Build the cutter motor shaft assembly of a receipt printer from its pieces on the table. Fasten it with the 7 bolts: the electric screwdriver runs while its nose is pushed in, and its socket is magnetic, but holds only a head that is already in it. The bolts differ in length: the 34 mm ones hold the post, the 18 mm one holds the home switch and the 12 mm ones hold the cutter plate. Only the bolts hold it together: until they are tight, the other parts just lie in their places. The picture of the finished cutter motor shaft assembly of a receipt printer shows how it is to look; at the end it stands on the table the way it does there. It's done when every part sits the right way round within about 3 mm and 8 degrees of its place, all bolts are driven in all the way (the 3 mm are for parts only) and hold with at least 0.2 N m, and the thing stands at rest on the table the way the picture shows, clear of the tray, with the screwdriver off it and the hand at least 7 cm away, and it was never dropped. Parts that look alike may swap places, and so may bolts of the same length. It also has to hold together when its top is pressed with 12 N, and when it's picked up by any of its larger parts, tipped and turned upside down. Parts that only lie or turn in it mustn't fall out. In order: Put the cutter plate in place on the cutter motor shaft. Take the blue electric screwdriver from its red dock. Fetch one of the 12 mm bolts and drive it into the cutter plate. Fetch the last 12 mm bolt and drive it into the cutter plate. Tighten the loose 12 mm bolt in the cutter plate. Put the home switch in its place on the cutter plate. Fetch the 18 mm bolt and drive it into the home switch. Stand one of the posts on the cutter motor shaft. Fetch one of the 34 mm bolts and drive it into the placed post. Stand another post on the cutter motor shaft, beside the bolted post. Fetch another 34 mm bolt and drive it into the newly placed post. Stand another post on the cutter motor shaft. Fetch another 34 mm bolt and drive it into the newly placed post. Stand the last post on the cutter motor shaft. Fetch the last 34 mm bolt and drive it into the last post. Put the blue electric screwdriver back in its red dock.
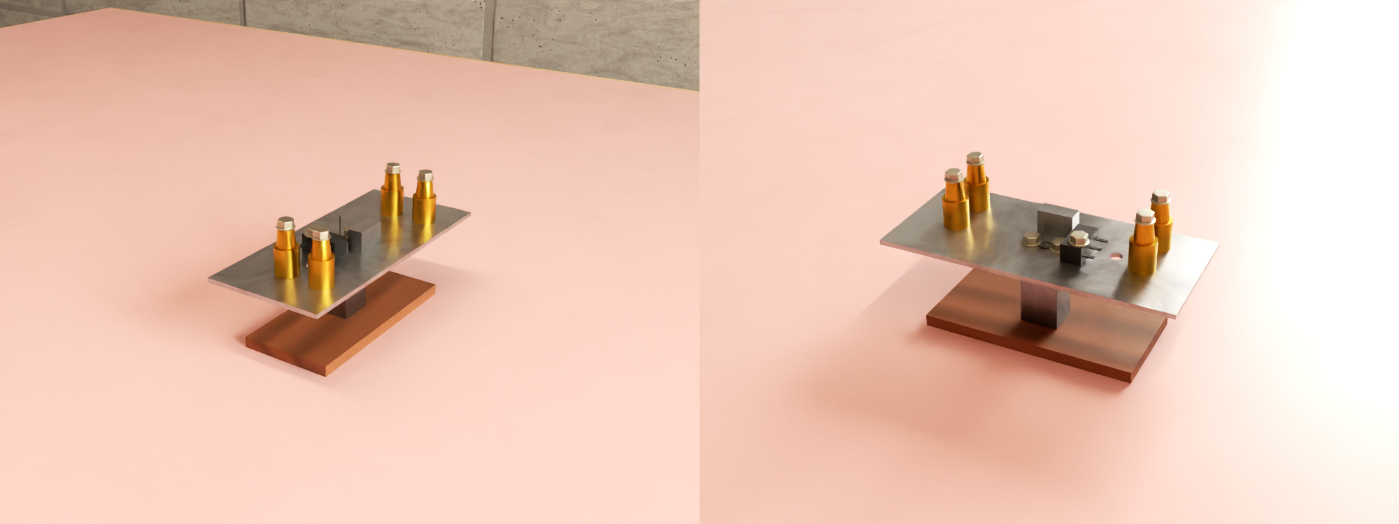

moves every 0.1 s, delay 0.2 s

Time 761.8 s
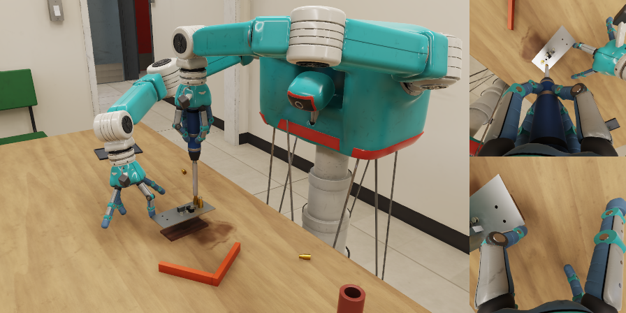C522 R438629477520597487418523552084t500451623i596500609m500549624r404500609e450563550 L474583483498600500420499440020t500516621i518500621m500482621r484500622e531522439

hold
Rt500498500 L501514499
L502506499
Rt500497500 L502497499
L501495500m500538468
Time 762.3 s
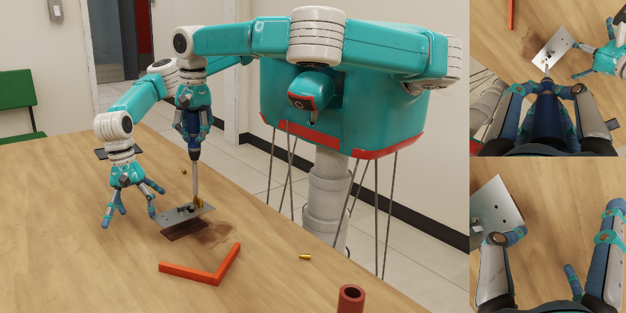C522 R438629477520597487418523552085t500451623i596500609m500549624r404500609e450563550 L474583483499600500420499440020t500516621i518500621m500482621r484500622e531522439

L502498500
L502508500
Rt500498499 L502516500
L502515500
hold
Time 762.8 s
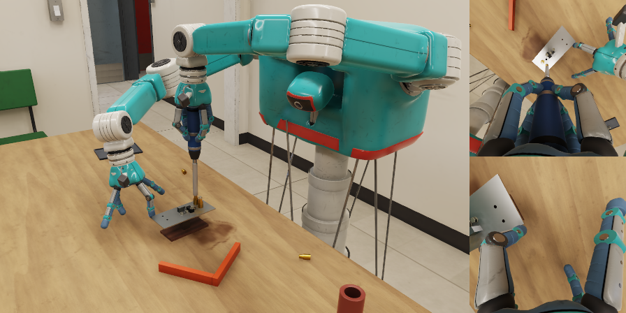C522 R438629476520597488418523552086t500450623i596500609m500549624r404500609e450563550 L474583483499600500420499440020t500516622i518500621m500482621r484500622e531521438

L501507499
Rt500498500 L501500499
L501498499
hold
Rt500498501
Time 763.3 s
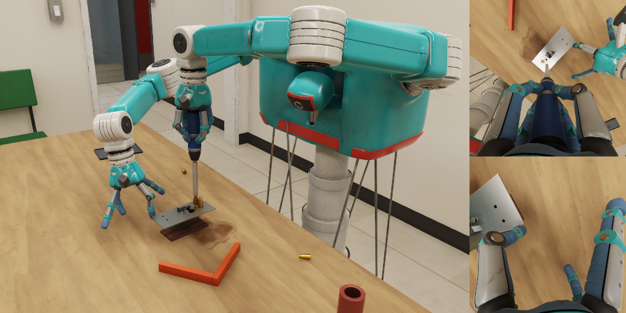C522 R438629476520597488418523552086t500450622i596500609m500549624r404500609e450563550 L474583483499600500420499440020t500516622i518500622m500482621r484500622e531521438

hold
hold
Rt500499500
hold
hold
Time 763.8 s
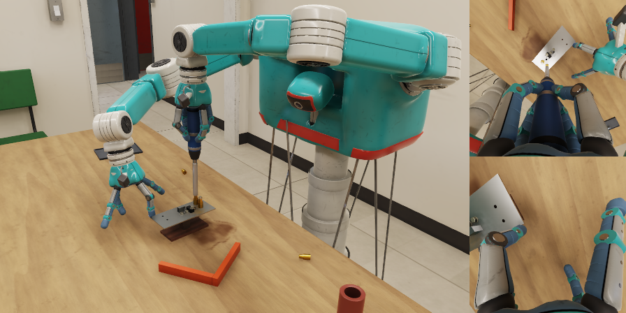C522 R438629476520597488418523552086t500450623i596500609m500549624r404500609e450563550 L474582483499600501420499440020t500516622i518500622m500482621r484500622e532521438

hold
hold
hold
hold
hold
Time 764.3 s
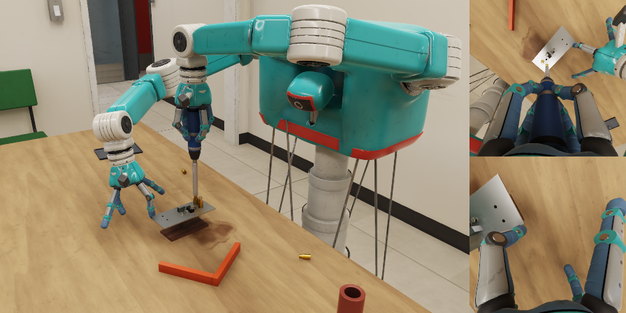C522 R438629476520597487418523552086t500450623i596500609m500549624r404500609e450563550 L474582483499600501420499440020t500516622i518500622m500482621r484500622e532521438

hold
hold
hold
hold
hold
hold
hold
Rt500499500
hold
hold
Lr539500465
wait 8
R500499501
R499499503t500500499
R499493503
R500484502t500501500
R510478502
R526477505
R535481507
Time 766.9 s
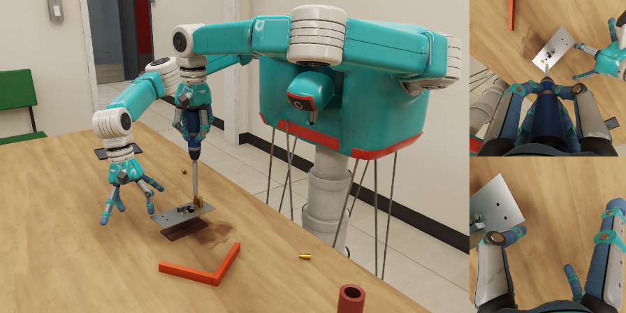C522 R437626477520597487418523552086t500450622i596500609m500549624r404500609e449562552 L474582483499600501420499440020t500516622i518500622m500482621r484500622e532521438

R537490508
R529499506
R517505504
R507505502
hold
